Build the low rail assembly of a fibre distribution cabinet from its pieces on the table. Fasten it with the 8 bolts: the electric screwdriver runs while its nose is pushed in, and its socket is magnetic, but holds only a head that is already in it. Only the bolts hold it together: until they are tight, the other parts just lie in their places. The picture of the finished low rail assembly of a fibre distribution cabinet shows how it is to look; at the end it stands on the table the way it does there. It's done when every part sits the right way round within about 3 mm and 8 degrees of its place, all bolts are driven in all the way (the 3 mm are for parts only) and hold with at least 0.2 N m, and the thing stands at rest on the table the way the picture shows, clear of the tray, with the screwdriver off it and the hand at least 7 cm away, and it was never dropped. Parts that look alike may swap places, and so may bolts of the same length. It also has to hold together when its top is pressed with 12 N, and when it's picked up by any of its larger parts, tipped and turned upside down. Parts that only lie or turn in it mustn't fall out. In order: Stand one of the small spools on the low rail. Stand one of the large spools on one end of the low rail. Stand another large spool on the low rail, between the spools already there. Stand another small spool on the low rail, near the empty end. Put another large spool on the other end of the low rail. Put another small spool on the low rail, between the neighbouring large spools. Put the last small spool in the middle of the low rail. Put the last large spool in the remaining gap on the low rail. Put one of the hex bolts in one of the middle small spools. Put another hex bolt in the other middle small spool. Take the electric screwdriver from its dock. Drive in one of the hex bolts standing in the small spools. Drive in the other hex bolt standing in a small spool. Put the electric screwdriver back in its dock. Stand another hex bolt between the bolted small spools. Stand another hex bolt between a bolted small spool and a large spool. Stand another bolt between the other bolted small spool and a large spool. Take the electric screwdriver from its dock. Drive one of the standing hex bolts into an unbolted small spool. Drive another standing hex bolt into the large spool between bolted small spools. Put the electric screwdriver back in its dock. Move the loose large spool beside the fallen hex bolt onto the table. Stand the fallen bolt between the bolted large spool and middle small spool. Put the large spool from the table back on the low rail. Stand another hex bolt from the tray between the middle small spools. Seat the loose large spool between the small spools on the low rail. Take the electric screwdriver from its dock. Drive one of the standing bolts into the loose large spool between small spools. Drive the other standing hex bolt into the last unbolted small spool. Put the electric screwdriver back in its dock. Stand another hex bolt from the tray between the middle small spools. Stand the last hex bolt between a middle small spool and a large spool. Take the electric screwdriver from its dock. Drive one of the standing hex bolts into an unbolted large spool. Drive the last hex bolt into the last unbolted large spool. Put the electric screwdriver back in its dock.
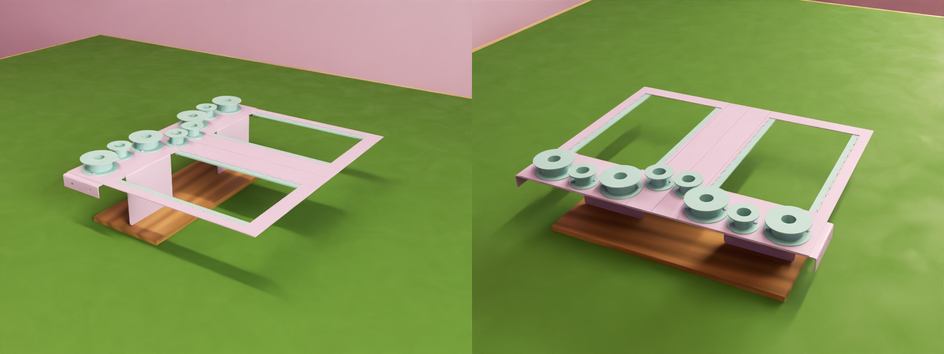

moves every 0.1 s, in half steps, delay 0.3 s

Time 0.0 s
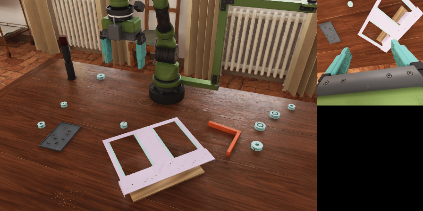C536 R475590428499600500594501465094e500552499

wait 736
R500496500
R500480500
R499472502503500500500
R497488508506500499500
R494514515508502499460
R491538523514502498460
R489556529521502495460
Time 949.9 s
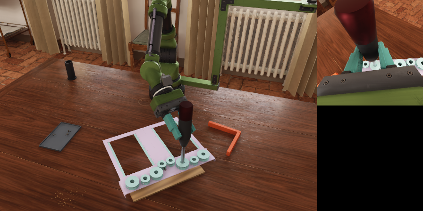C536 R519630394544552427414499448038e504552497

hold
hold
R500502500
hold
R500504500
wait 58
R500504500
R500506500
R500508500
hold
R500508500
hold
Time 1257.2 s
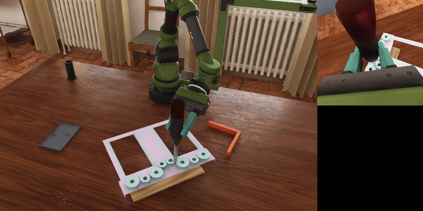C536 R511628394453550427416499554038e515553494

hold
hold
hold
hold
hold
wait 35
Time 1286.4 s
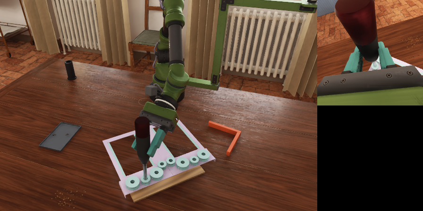C536 R488630378457551426413499550038e512557485

hold
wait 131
R500494500
R500478500
R499460502
R489460512500504500500
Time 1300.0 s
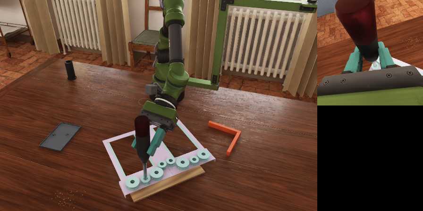C536 R488629378457551426413499550038e512557485

R477468523500510500500
R456480538500518500500
R439490553499524502500
R428494565499528502500
R421494574500530500500
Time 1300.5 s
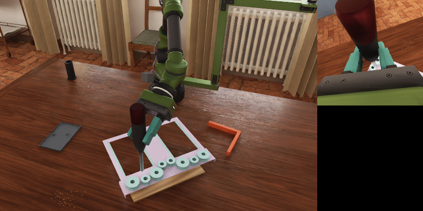C536 R485621381453551428416499554038e511555490

R421494582500530500500
R423494586500530500500
R426492585500532500500
R424492588500532500500
R428496589500530500500
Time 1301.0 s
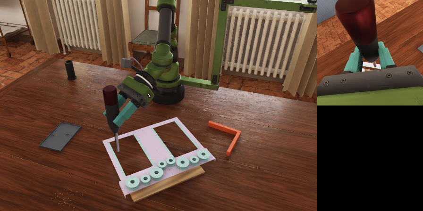C536 R466620399437551441432499573038e509551499

R431500588500532500500
R431498588500532500500
R429494592499530502500
R432494594500530503500
R436496595502532501500
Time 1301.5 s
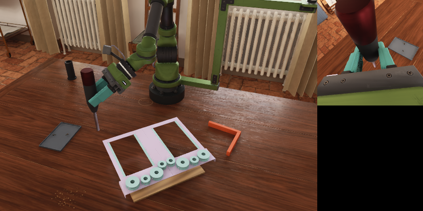C536 R444619425421551465459500591038e507549509

R439496594500532500500
R440496597500530500500
R443492596500530500500
R444492595500532500500
R445492596500532500500
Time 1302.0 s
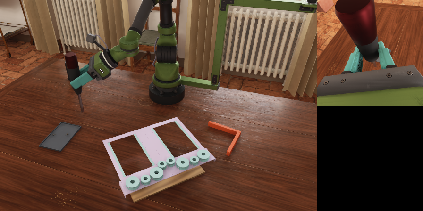C536 R425618452414550489487500599038e505548516

R444492598499530502500
R447492600500530503500
R449494601502532501500
R453494602500532500500
R457494604500530500500
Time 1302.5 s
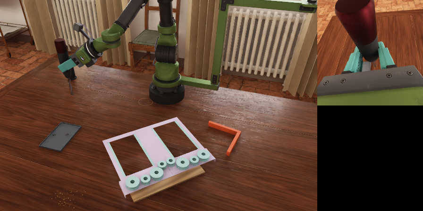C536 R411616476415551512514500599038e504548520

R460494603502530501500
R462494603502530501500
R467494604499530502500
R470494606499532502500
R470494606502532501500
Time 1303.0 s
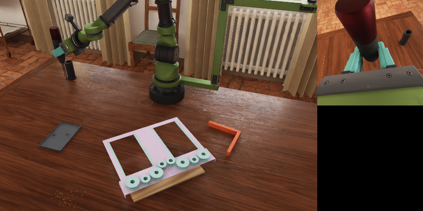C536 R396615508423550539545499589038e502548517

R468496605502530501500
R467496604500530500500
R467494604500530500500
R474494604502530501500
R482498599502528501500
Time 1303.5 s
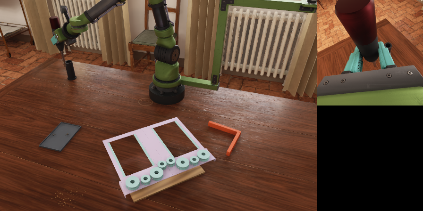C536 R387614538438550560570500572038e494550510

R487512581502524501500
R492528560500520500500
R495550535500516500500
R499570516502512501500
R500584503
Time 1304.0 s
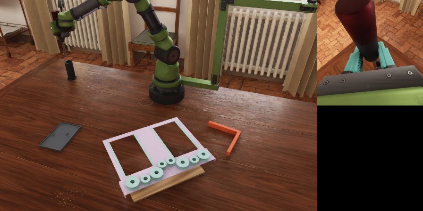C536 R382615562455550574585500553038e478556505

R501588498500502500500
R501576498
R501560498
R501538498
R503522500
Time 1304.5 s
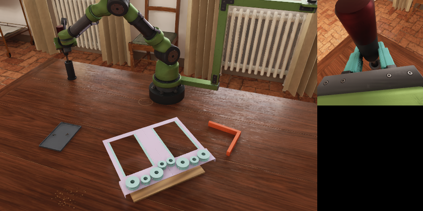C536 R381637567462550578590500544038e465565499

R502512501
R500510500500500500524
hold
hold
R499498502502500501500
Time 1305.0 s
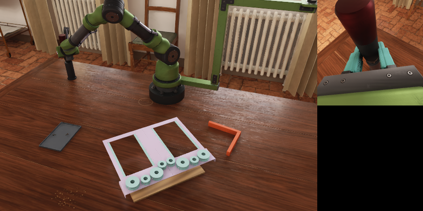C536 R382646567462551577590500544038e460571495

R500500500
hold
hold
hold
hold
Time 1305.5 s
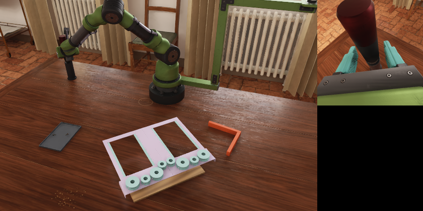C536 R381646567462550578590500544062e460571495

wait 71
R501500498
R509496484
R516490467
R522486444491502506500
R528488429481504513500
R529498413467508519500
R528512400457512524460
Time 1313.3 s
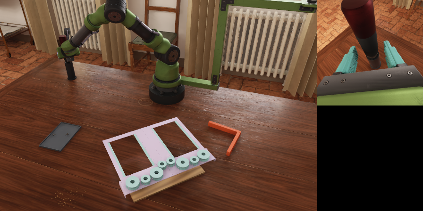C536 R383645564462550578590500544062e462570493

R524522395454514524460
R520530397454516521460
R518532401454520517500
R517528402454522514464
R517526399454524510500
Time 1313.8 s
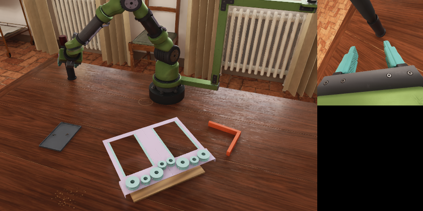C536 R391647536456567560590532529062e476560495

R519528396455524505500
R519528399457526502500
R520528402460528499500
R518528401462530495500
R519528399463530494500
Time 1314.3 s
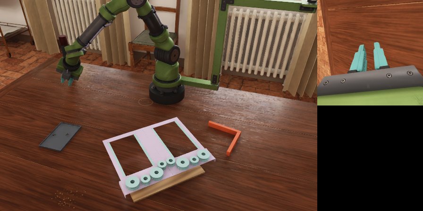C536 R397655508460584537588546491020e480558496

R522528398468532490500
R522528398470532487500
R521528400471534485500
R520526404475534483500
R519524406479534481500
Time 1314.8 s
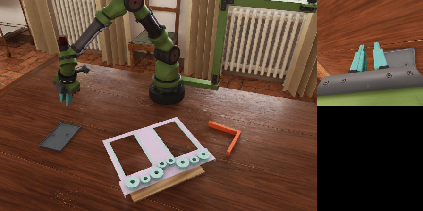C536 R402662483472594519582534455020e477561493

R516522411484532481500
R515526430488526482500
R512532452490522486500
R504530476494514491500
R503522492498506496500
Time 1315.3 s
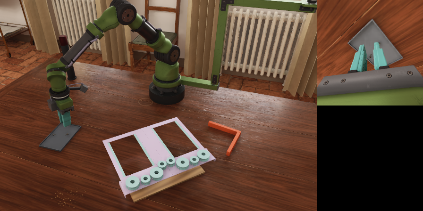C536 R407669456491600504566509425020e470569485

R501512498500504497500
hold
hold
hold
hold
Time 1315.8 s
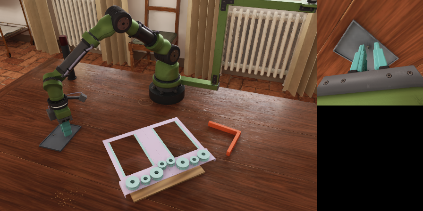C536 R409675450500600500556500417020e465575481

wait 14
R500500500500500500490
R497502500
R496504502500502500500
R496504502500504500500
R496506502500506500500
R496508502500506500500
R499508502
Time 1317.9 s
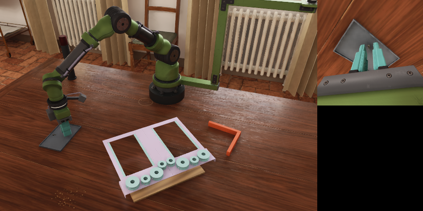C536 R408676450500600501555500417011e465576481

R500508500
R498508499
R498506499
R500504500
hold
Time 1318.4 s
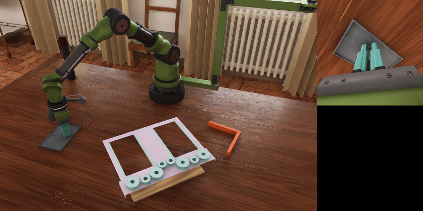C536 R408678450500600501553500415010e464577481

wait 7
R500500500500500500497
hold
hold
hold
hold
hold
hold
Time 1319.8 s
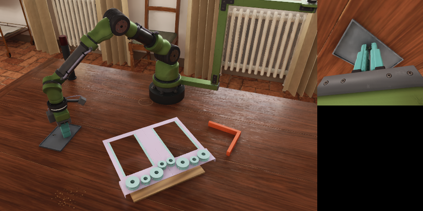C536 R408679450500600500553500415010e464577480

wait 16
R500494500
R498484503
R493484507499496502500
R488492514500494500500
R488502514500494500500
R492510511500496500500
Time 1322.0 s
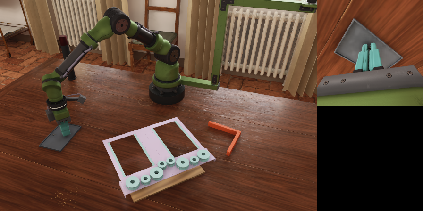C536 R408677450500600500553500415006e464576481

R497514508
R500512503500500500504
hold
R500502500
hold
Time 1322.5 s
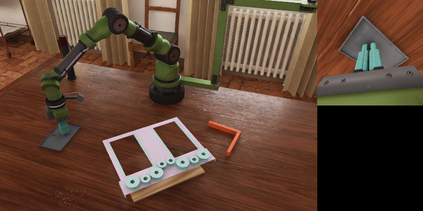C536 R405678454500600500556500417006e463577482

hold
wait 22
R500498500500500500510
R502490501
R504484501499500502500
R512486504
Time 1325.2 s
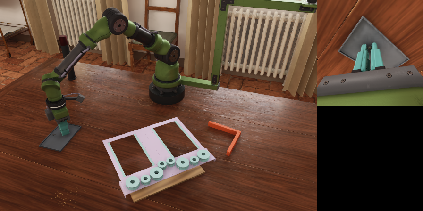C536 R405679454500600500556500417010e462577482

R519490508498500503500
R518494510498500503500
R514496508498500503500
R509500504
hold
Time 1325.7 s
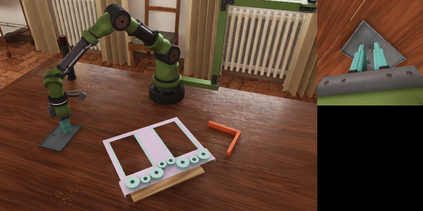C536 R408676455498600499556500417020e465573484

hold
hold
hold
hold
hold
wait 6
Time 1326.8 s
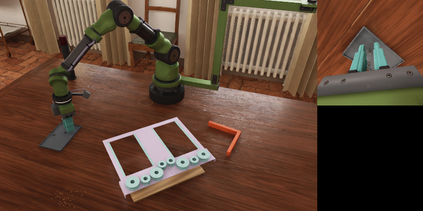C536 R410675456497600498556500417020e467571485

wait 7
R500500500500500500497
R499500502
R499502502
R496504502500502500500
R496506502500502500497
R497508500500502500500
R500508500500502500497
R500508500
R500508500
R500508500
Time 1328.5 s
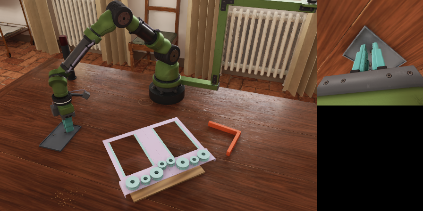C536 R409677456497600498555500417015e466572485

hold
hold
R500500500500500500503
hold
hold
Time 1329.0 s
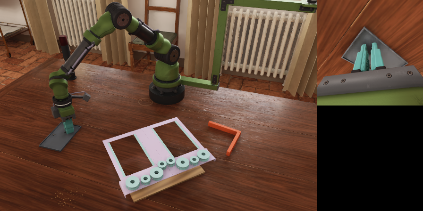C536 R409679456497600498555500416012e465573484

hold
R500500500500500500497
hold
hold
R500500500500500500507
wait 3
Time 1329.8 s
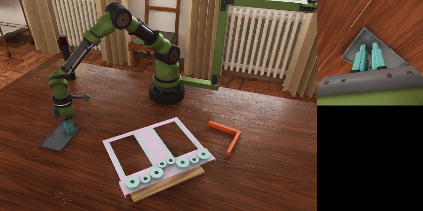C536 R409679456497600498555500416011e465573484

hold
R500500500500500500503
hold
R500500500500500500497
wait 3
R500500500500500500497
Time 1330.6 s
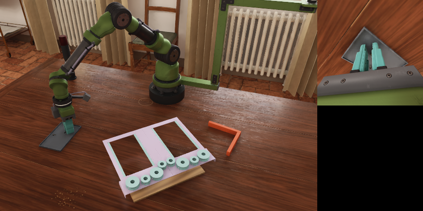C536 R409679456497600498555500416015e465573484

hold
R500500500500500500497
hold
hold
hold
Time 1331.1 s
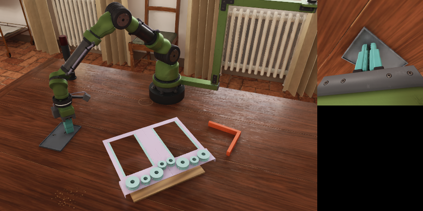C536 R409679456497600498555500416006e465573484

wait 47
R500498500
R501482498498502499500
R506460495493504495500
R521442483488508489500
R541432470484512484500
R557432460482512480500
R568440455483514476500
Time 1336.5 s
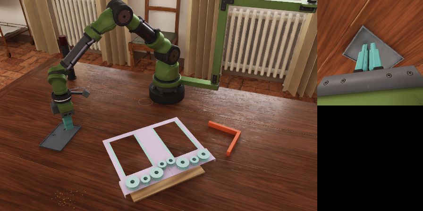C536 R410673455499600495552496415006e467571486

R577454449483514471500
R583466443486512471500
R587478441490512469500
R590486441492512465500
R593492443495512465500
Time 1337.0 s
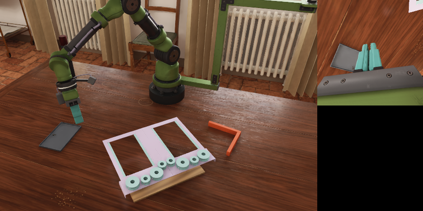C536 R428657443519596478537472412006e473563492

R592494445498510464500
R593496443500510461500
R592496442503508461500
R591496444507506461500
R589494445510506461500
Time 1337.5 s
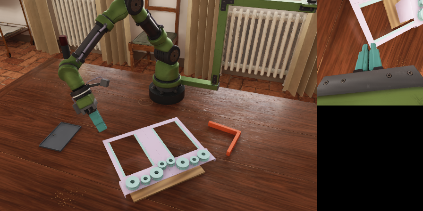C536 R454654427546584470516459410006e475563489

R589494445515504461500
R591494444516502463500
R589492442519500462500
R586490443522500462500
R582486445524498466500
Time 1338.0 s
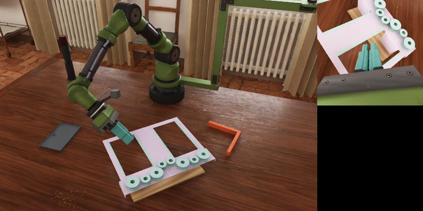C536 R479652411572565475496467406006e474570480

R577486449525496468500
R563498459521496473500
R545512470517496480500
R526516484511498488500
R509516494507500493500
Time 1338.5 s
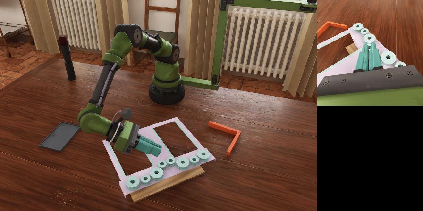C536 R502649396590542489491491401006e475584466

R501510498502500497500
hold
hold
hold
hold
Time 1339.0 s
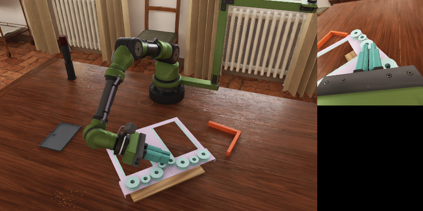C536 R507653393594534493493500400006e475593460

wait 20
R500502500
R503504502501498498500
R503506502
R503508502
R502508501
R500508503
R498506503
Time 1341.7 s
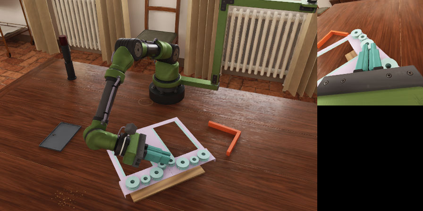C536 R507653393594534494493500400006e475593459

R497504505
R498504503
R498502503
R498502503
hold
